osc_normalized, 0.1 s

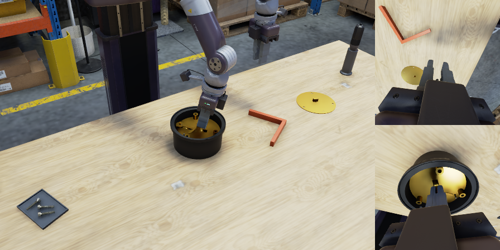R 496 -47 844, -15 -14 -98, 68 -73 0, 3. L 414 234 951, 1 0 -100, -100 5 -1, 20. Base. Camera 1209 -545 1517, -67 42 -62, 53 85 0

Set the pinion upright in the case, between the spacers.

[-0.006, -0.006, 0.007, 0.026, -0.026, 0.001, 0.88, 0.000, 0.000, 0.000, 0.000, 0.000, 0.000, 0.57, 0.000, 0.000, 0.000]
